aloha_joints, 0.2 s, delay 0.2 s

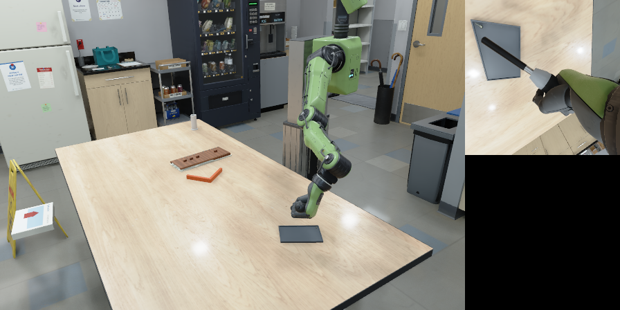R joints 31 49 40 -84 -37, 322 -709 145, -82 -43 -37, 53 -34 -78, 0, tips 35 64 103, 20 38 67, 5 37 66, -10 35 60. Torso joints 751. Base. Camera 945 -1497 778, -68 62 -40, 68 73 -4
[0.545, 0.849, 0.702, -1.458, -0.649, 0.00, 0.035, 0.064, 0.103, 0.020, 0.038, 0.067, 0.005, 0.037, 0.066, -0.010, 0.035, 0.060, 0.751, 0.000, 0.000, 0.000]

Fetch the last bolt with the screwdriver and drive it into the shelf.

[0.546, 0.848, 0.700, -1.457, -0.648, 0.00, 0.035, 0.065, 0.101, 0.021, 0.044, 0.058, 0.005, 0.047, 0.059, -0.010, 0.044, 0.054, 0.733, 0.000, 0.000, 0.000]
